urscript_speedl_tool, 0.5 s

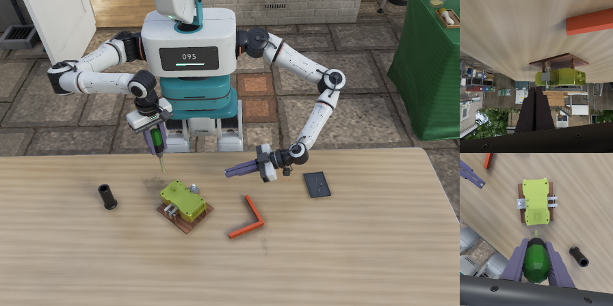R -257 899 833, 0 100 0, -80 0 -60, 32. L -31 1066 855, -94 35 -3, 9 16 -98, 2. Base. Camera 1173, -2 75 67, 100 3 0

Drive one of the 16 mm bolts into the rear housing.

speedl(in_tool([0.096, -0.181, -0.020, 0.00, 0.00, 0.00]), a=5) # right
rq_move(255) # right
speedl(in_tool([-0.076, -0.003, 0.142, 0.03, -0.39, 0.29]), a=5) # left
rq_move(252) # left
set_base([0.000, 0.000, 0.000])
